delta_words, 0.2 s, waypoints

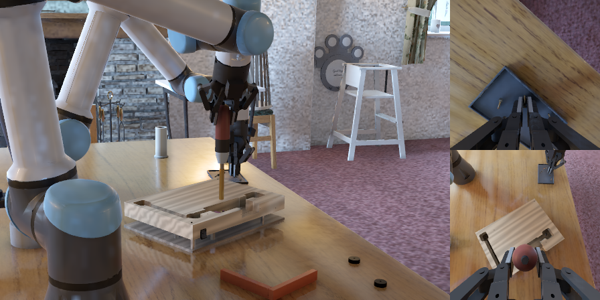R 2 253 1467, -12 88 45, 97 0 25, 33. L 37 497 1946, -1 100 -1, 83 0 -56, 6. Camera 525, 0 22 98, 100 -2 0

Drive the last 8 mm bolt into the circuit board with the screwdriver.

R up 1 close 10 L right 0 close 1
